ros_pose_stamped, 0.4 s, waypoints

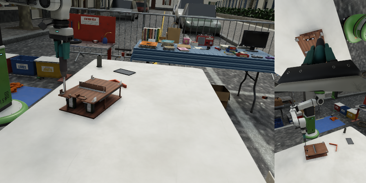R 610 -378 1025, 0 0 -100, -95 30 0, 32. Base. Camera 1051 -1332 1266, -9 93 -36, 99 13 7
pose: {position: {x: 0.6101, y: -0.3781, z: 1.0255}, orientation: {x: -0.590, y: 0.807, z: 0.000, w: 0.002}}
gripper: {position: 0.0324}
base: {forward: 0.0000, left: 0.0000, turn_left: 0.000}

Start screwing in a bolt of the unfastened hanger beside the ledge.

pose: {position: {x: 0.6084, y: -0.3776, z: 1.0172}, orientation: {x: -0.590, y: 0.808, z: 0.000, w: 0.003}}
gripper: {position: 0.0000}
